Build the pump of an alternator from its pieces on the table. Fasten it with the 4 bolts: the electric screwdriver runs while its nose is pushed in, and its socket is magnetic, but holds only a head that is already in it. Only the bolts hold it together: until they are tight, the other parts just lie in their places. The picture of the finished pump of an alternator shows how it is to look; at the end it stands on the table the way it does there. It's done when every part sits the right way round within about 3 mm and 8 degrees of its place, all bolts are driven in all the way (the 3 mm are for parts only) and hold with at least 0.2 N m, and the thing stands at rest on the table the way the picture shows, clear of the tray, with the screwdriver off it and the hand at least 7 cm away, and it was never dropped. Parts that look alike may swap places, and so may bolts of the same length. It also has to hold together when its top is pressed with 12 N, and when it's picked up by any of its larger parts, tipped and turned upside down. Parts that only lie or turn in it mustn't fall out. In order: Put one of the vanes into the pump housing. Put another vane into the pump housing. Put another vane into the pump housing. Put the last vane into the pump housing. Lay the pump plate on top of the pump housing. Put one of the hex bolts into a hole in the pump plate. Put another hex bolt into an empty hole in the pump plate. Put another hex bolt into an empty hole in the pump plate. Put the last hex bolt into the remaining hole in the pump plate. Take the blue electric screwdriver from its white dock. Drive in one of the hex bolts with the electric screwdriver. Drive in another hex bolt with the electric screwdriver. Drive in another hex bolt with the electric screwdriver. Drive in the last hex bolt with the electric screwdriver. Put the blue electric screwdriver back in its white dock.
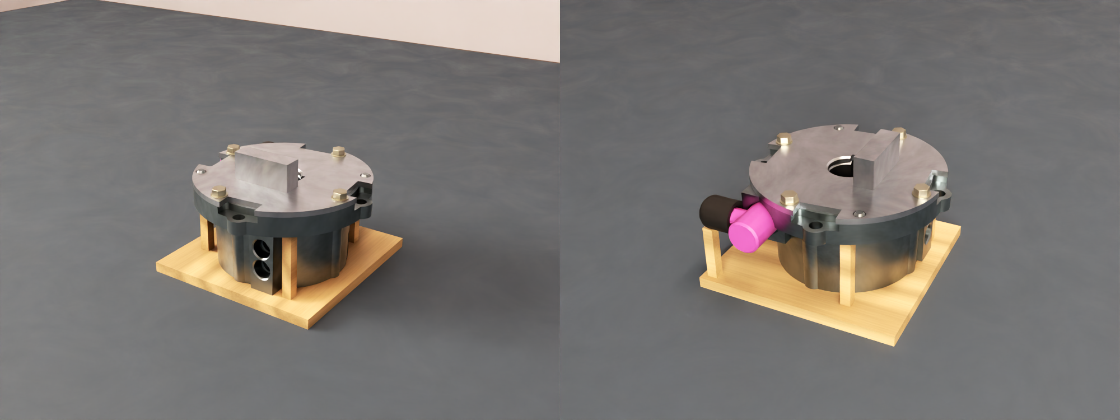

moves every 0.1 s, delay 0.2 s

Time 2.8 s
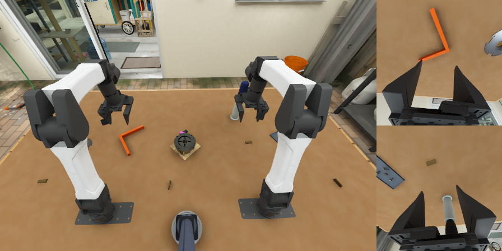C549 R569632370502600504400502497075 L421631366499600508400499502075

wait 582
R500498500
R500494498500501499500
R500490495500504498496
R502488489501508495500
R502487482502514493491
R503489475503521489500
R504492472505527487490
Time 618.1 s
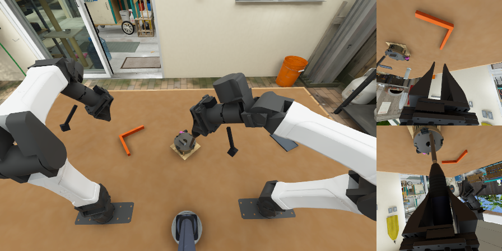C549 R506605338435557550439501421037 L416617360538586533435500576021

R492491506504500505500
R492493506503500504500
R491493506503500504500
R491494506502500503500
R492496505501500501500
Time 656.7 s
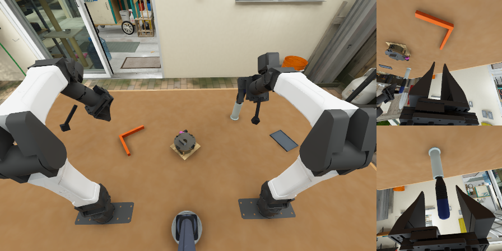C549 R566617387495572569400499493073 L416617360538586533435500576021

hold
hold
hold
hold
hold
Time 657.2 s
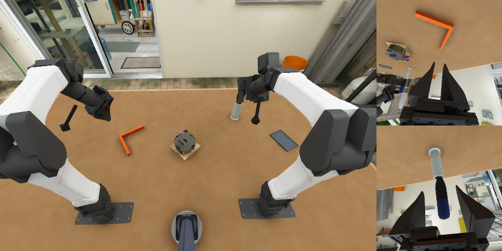C549 R566617387495572569400499493073 L416617360538586533435500576021

done
